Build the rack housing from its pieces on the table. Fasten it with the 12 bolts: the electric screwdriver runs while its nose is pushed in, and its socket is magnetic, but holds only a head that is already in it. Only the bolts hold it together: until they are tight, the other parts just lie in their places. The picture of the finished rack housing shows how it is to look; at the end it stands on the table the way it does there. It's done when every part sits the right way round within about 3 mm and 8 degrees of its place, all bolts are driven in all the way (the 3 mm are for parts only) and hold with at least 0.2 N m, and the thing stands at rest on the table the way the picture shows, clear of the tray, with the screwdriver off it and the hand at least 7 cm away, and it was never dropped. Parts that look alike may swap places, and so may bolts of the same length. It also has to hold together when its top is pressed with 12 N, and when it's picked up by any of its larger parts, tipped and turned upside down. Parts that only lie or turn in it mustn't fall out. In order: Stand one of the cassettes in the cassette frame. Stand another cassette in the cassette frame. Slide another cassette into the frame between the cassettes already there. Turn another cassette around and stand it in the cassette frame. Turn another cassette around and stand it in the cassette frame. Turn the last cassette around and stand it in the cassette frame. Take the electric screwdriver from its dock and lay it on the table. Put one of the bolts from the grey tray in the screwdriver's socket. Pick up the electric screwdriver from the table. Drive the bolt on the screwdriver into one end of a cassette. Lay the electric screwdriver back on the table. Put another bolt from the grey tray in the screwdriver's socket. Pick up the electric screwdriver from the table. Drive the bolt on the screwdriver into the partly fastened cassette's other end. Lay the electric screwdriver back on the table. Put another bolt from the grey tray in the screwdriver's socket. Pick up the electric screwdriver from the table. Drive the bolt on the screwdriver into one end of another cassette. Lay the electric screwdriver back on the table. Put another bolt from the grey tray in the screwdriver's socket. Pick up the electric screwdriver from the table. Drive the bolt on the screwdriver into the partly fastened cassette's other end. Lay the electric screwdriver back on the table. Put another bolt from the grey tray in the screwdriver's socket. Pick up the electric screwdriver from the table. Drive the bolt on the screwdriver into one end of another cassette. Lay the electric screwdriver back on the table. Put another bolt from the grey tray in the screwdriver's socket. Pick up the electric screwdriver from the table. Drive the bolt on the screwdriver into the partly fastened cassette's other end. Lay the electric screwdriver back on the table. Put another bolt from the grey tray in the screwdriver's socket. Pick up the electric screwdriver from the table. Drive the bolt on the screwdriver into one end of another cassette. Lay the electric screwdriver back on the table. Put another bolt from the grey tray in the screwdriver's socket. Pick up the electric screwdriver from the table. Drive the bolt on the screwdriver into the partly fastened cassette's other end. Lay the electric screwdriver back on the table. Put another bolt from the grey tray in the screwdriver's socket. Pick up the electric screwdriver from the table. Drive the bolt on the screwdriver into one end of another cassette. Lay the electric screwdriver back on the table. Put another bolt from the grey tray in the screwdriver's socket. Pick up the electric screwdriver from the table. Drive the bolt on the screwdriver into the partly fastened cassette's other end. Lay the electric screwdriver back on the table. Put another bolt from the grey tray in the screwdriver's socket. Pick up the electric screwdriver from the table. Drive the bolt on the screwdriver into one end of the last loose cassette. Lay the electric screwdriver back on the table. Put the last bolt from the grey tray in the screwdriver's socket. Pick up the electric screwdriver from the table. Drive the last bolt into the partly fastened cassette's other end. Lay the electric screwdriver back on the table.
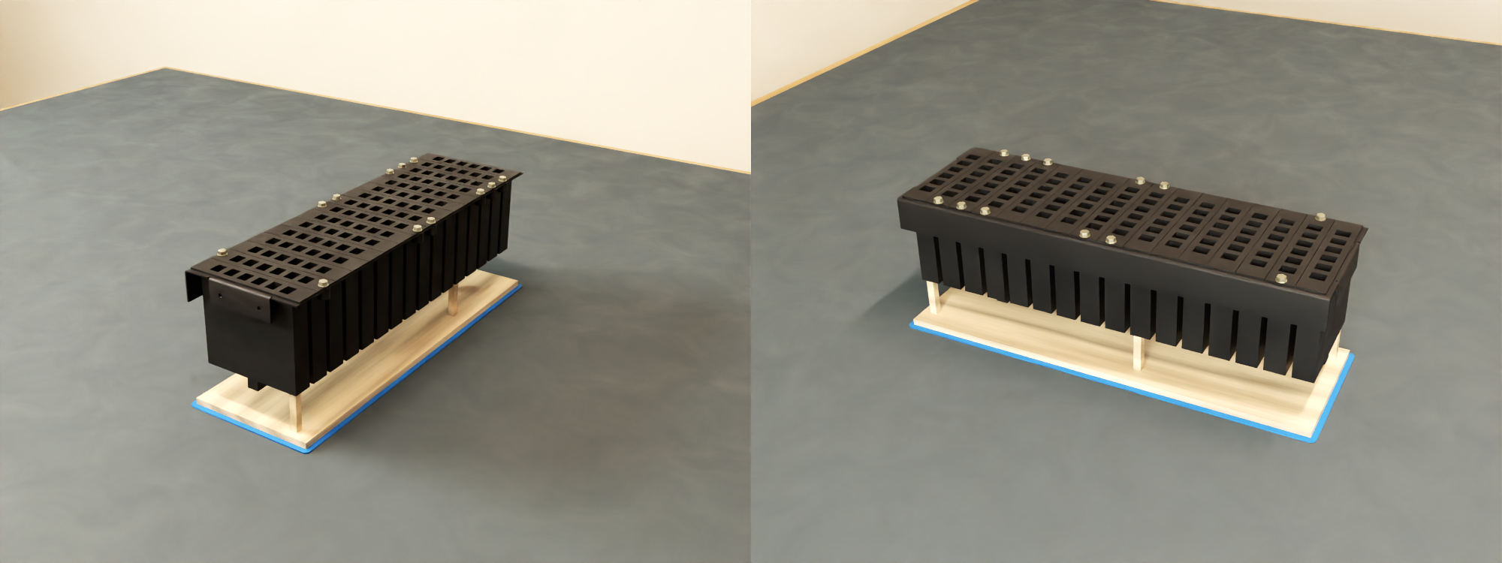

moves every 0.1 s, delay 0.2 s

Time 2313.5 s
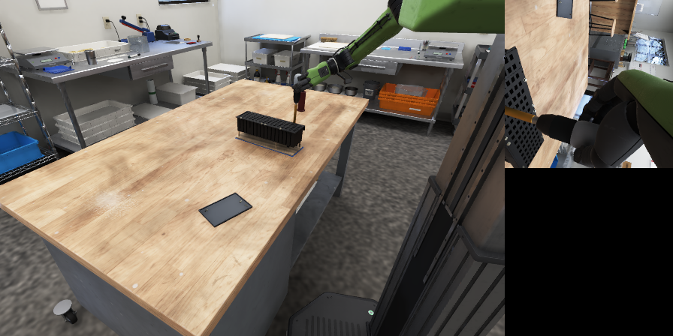C533 R546585536430551550443502418026t514524624i524565625m506564625r490544555e613509485

R501502500
R502500500499500500500t510536486
R502498500499499500500
R501497500500498499500
R501497499t509537485
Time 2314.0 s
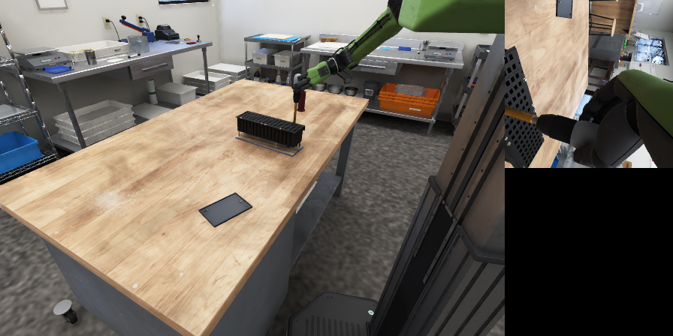C533 R546585536430551550443502418026t514524624i524565625m506564625r490544555e613509485

R500497498499499500500
R500497498499498500500i496481493
R500496498
R500494499499498500500
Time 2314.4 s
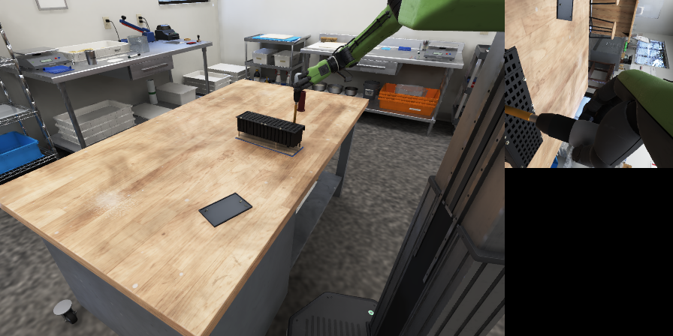C533 R546584536429551549445502417026t516524624i525566625m506564625r490544555e613507486

R501492498499497500500t507536486
R502492499499497500500
R501491500499496500500t501535486
R500491501500496500500t500535486
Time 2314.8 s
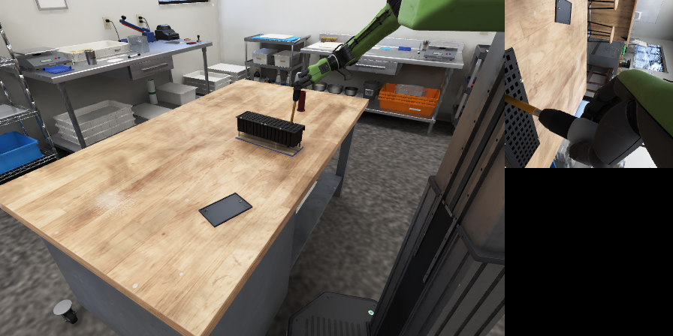C533 R546582536428551546448502415025t521525624i523568626m506563625r490543555e613506487

R500491501500496500500
R500492500500497500500t499535486
hold
hold
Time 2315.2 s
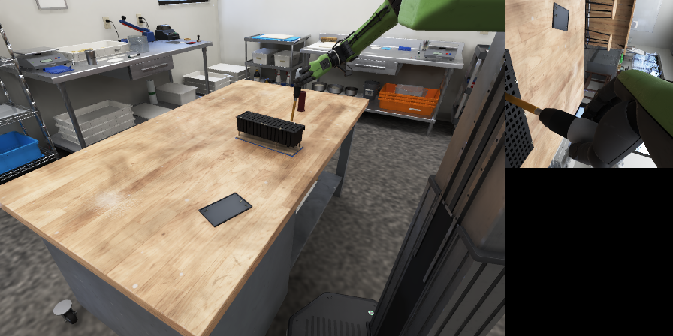C533 R546578536425552542452502412025t521525624i523568626m506563625r490543555e612503488

Rt500534486
Rt499534487
hold
R500499500
